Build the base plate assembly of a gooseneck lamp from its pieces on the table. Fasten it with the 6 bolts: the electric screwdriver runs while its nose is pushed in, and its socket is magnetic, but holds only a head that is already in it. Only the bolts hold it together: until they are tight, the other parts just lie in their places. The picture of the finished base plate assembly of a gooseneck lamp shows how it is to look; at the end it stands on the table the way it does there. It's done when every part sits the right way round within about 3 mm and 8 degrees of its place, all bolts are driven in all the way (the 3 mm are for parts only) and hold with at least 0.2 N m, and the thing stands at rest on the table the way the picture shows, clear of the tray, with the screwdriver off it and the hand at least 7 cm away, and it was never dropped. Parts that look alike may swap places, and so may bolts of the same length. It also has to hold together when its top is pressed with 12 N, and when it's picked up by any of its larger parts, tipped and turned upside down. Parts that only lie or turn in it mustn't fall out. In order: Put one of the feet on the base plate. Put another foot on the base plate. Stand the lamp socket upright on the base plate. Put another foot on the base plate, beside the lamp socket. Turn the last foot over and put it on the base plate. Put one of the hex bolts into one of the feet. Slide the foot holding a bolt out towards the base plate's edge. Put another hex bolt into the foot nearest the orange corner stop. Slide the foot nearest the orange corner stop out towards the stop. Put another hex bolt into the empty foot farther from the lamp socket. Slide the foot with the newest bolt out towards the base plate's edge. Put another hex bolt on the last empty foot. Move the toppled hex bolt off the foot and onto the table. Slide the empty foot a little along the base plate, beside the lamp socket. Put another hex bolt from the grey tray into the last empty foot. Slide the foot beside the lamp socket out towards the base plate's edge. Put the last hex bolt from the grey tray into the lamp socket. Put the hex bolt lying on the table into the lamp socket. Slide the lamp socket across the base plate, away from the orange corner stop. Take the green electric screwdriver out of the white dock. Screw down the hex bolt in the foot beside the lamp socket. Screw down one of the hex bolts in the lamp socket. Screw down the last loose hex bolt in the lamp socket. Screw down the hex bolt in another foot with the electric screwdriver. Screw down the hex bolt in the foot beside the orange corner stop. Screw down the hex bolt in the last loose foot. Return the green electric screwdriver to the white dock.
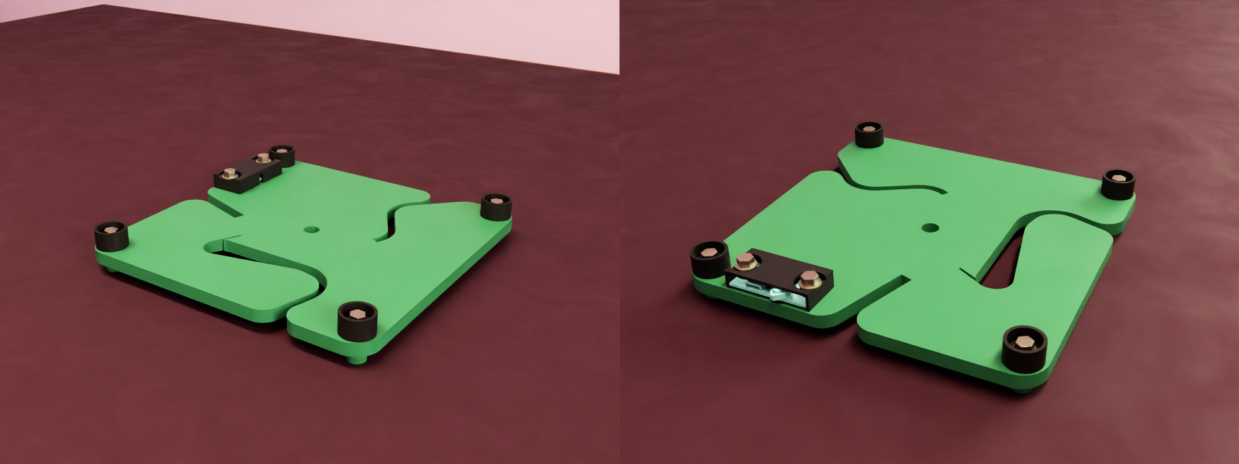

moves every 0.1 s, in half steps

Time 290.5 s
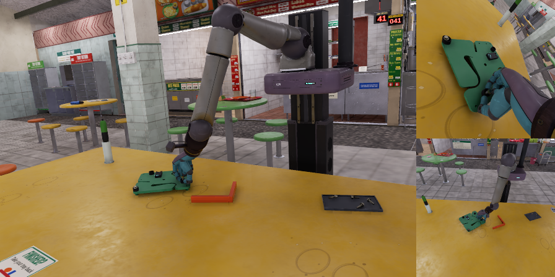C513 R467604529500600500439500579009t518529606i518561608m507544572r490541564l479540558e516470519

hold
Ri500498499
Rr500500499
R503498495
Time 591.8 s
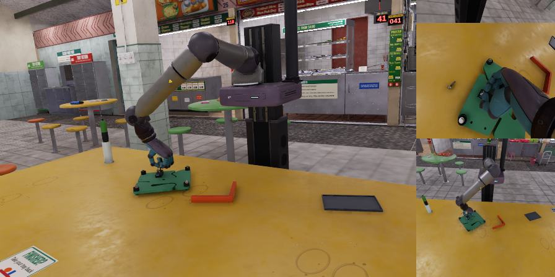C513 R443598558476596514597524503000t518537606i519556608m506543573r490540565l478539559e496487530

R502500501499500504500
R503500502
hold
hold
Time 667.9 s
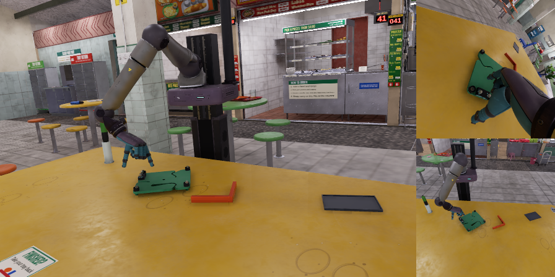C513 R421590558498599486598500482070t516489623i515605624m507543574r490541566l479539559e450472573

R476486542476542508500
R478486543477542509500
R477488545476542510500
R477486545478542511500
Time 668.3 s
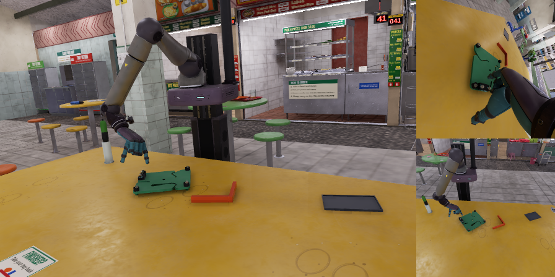C513 R417588564489596475591500460072t515488623i515606624m507543574r490541566l479539559e445465578

R478486543478542511500
R479484541479542513500
R478484540480542515500
R476486542482542517500
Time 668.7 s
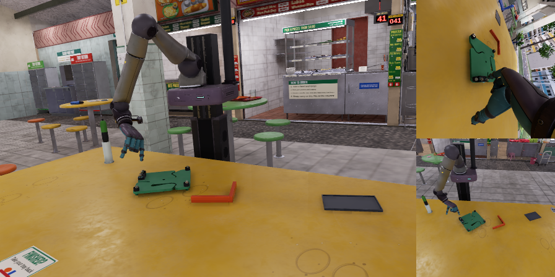C513 R413586570475592468579500439072t515488623i515606624m507543574r490541566l479539559e440461583

R478486543480542518500
R478486543482542519500
R479484541484542520500
R478484540485542522500
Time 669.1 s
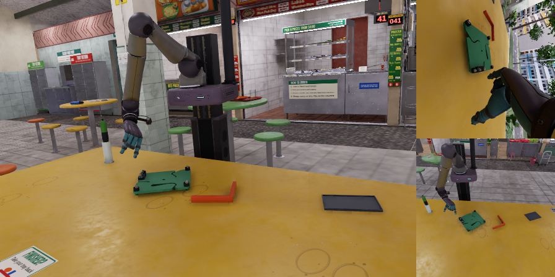C513 R408583577459585467563500422072t515488623i515606624m507543574r490541566l479539559e436459586

R479484539487542523500
R478488540487542523500
R476490542490542522500
R476490542492542523500
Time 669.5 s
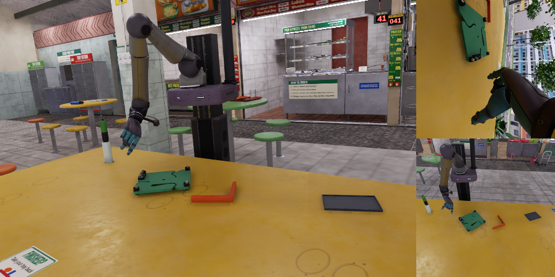C513 R404581583442577473543501410072t515488623i515606624m507543574r490541566l479539559e434460586

R478488540492542523500
R477488538493544524500
R477488538495544525500
R475488536496542527500
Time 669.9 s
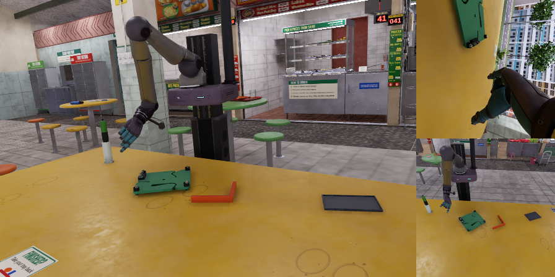C513 R400579589428568486520501402072t515488623i515606624m507543574r490541566l479539559e433463585

R475486536498542528500
R474486538499542526500
R476488539501542527500
R474488538502542526500
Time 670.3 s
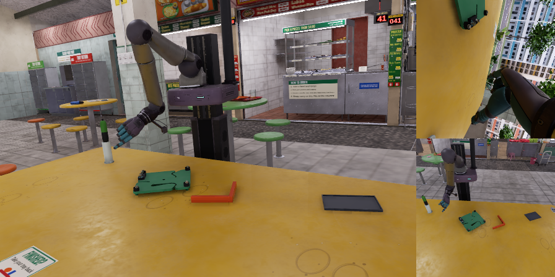C513 R395577596417556503497501400072t515488623i515606624m507543574r490541566l479539559e434466583

R475490536504542527500
R474488535505544525500
R475488534508544524500
R473488533508542524500
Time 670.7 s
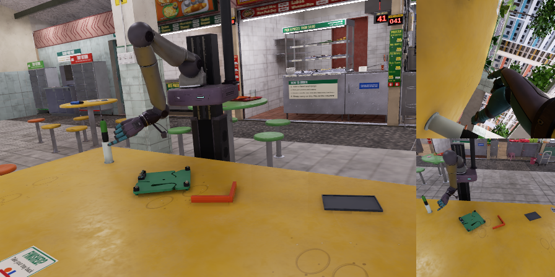C513 R390575602414544525473501404072t515488623i515606624m507543574r490541566l479539559e436468581

R472488534510542524500
R474490535510542524500
R473488537511544522500
R474490535513542521500
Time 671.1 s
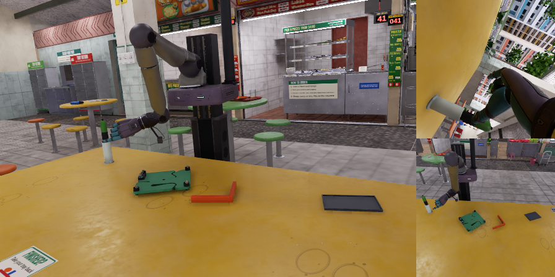C513 R386572608417531547451502413072t515488623i515606624m507543574r490541566l479539559e438470579

R472490534515542520500
R473492533515542520500
R474494531517540518500
R477494530514538515500
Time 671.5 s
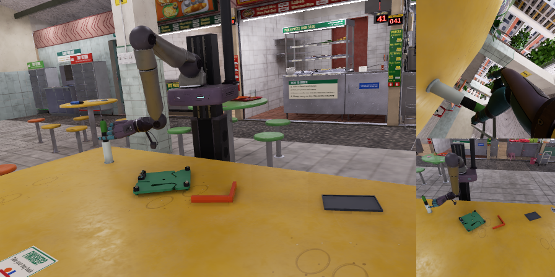C513 R382570614428517567432502426072t515488623i515606624m507543574r490541566l479539559e437473578

R479492527514532512500
R483492522510524510500
R489494517507518507500
R493496510505510503500
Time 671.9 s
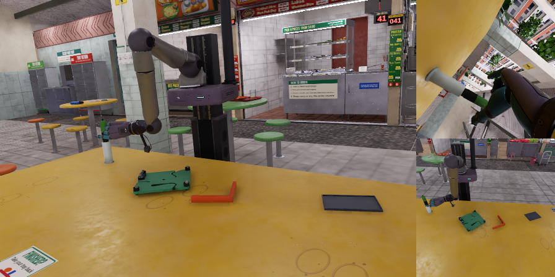C513 R379569618438509578422502438072t515488623i515606624m507543574r490541566l479539559e436475578

hold
hold
hold
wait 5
Ri501500500m499500504r500499501
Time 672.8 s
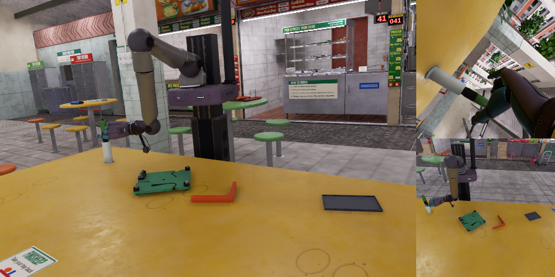C513 R379569618440507579420502439072t515488623i515606624m507543574r490541566l479539559e435475579

Ri503500500m499503520r500497512l500498505
Ri505500500m498524541r498512541l500500526
Ri505500500m498555544r497542553l497523546
Rm499552528r497567538l492559538
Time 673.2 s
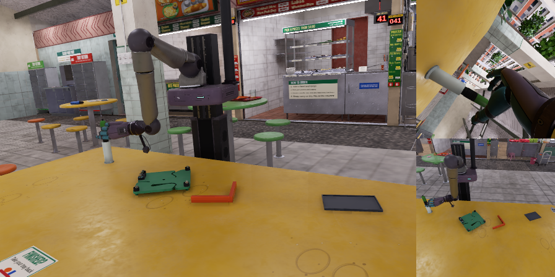C513 R379569618440507579420502439090t515488623i520605624m504580623r488565617l478549600e435475579

Rm500538508r500546515l492562514
Rm500516500r501523500l496539496
Rr500510498l500515494
hold
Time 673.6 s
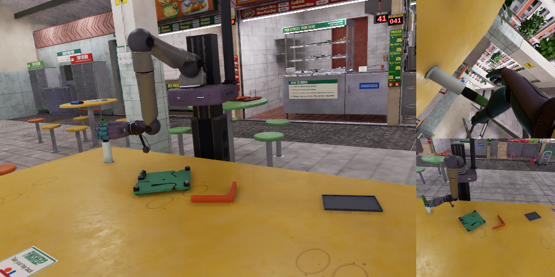C513 R379569618440507579420502439096t515488623i521605624m504606626r488604622l472603603e435475579

Rl500502499
hold
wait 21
R494498513
R485498526
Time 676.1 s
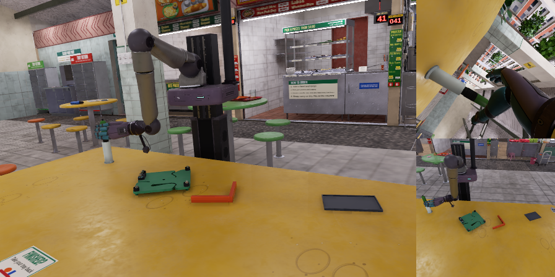C513 R379569619440507579420502439096t515488623i521605624m504606625r487607621l472604602e435475579

R471496546
R459498564
R450498577e454514525
R445500581
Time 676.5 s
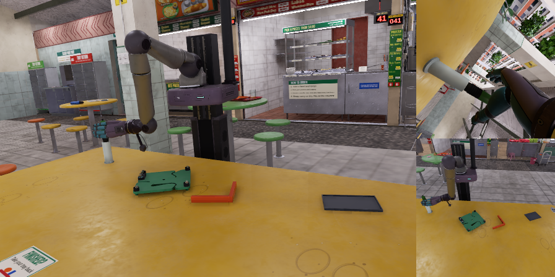C513 R373569627440507579420502439096t515488623i521605624m504606625r487607621l472604602e431476581

R445502581
R447500575
R453500565
R461498551
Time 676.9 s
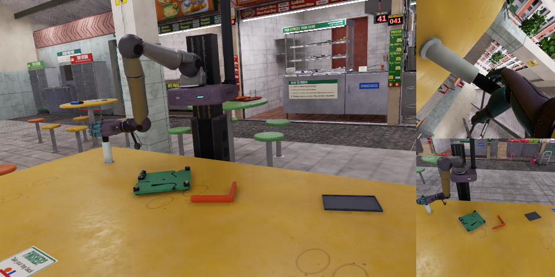C513 R364569639440507580420502440096t515488623i521605624m504606625r487607621l472604602e424479585

R472498534
R485498519
hold
hold
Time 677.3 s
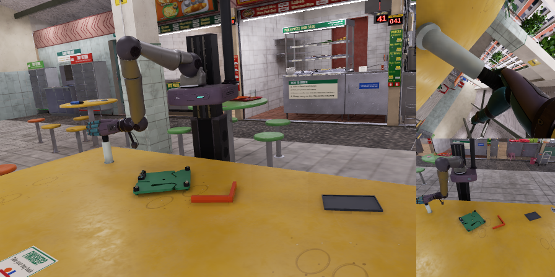C513 R361569643440507579420502439096t515488623i521605624m504606625r487607621l472604602e421479587

hold
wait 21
Rt501502501i500496502m500499500
Rt506515503i500465501m500479499r500491502l500498501
Rt513541502i499438480m501446480r501457496l502477507
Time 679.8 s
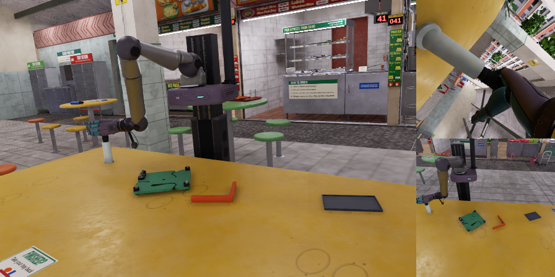C513 R361569643440507579420502439090t517492624i521594627m504600626r487604622l472604603e421480587

Rt516561489i499443448m501439454r502435469l505445497
Rt512558478i495477443m501462444r503445444l506436467
Rt506535481i500498466m500487464r502476446l504462449
Rt502515488i502503489m500499487l501489460
